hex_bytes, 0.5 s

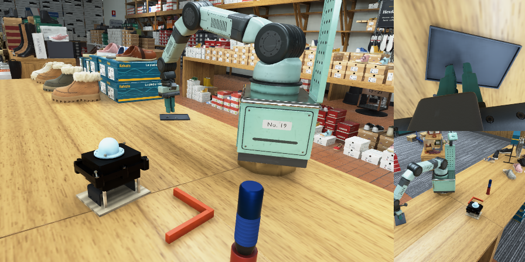R -121 347 1337, 8 100 0, 84 -7 54, 13. Camera 389, 1 32 95, 100 -4 0

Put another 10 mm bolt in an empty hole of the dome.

80080D7DB9238133CCD91
